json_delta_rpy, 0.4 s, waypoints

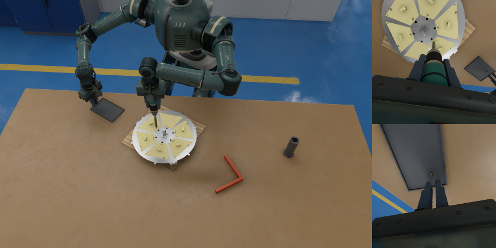R 491 -207 33, 0 -1 -100, 100 5 0, 8. L 448 146 206, 0 0 -100, 42 -91 0, 36. Base. Camera 1065 728 1173, -50 -34 -80, -56 83 0

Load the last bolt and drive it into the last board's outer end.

{"right": {"position": {"x": -0.9, "y": 3.1, "z": -5.0}, "rotation": {"roll": 0.0, "pitch": 0.0, "yaw": 1.0}}, "left": {"position": {"x": -0.6, "y": 0.8, "z": 1.0}, "grip": 0.20}, "base": {"forward": 0.0, "left": 0.1, "turn_left": 0.0}}
